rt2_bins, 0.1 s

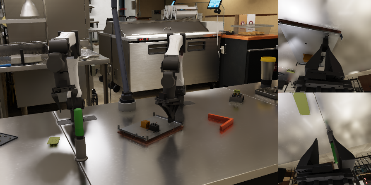R 354 -397 924, 27 3 -96, 11 99 7, 46. L 350 90 815, 7 -17 -98, 93 36 0, 14. Camera 1538 -589 1307, -89 38 -26, 40 92 -2

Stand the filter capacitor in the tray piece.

0 123 120 123 126 134 126 97 128 128 128 128 128 128 218
